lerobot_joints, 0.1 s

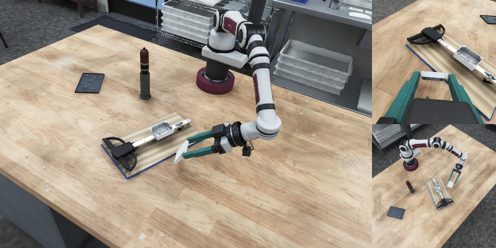R joints -37 71 54 -82 101 93, 491 134 843, 24 -78 -58, -94 -34 6, 51. Camera 1030 378 1448, -68 -33 -66, -50 86 8
{"j1.pos": -36.8, "j2.pos": 71.1, "j3.pos": 53.7, "j4.pos": -82.1, "j5.pos": 101.4, "j6.pos": 93.2, "grip.pos": 64}

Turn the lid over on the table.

{"j1.pos": -36.0, "j2.pos": 73.0, "j3.pos": 51.3, "j4.pos": -81.4, "j5.pos": 101.9, "j6.pos": 97.0, "grip.pos": 60}
